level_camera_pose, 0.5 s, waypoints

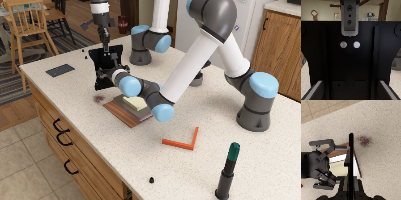R -202 467 1118, 8 99 -15, -42 17 89, 7. L -185 566 1088, -41 17 89, 91 -1 42, 85. Camera 761, 1 57 82, 100 -1 0
R449617529508599485458517589007 L454642522459517589591499542085

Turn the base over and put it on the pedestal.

R450617530507599485458517589000 L454642522458517589591499542065
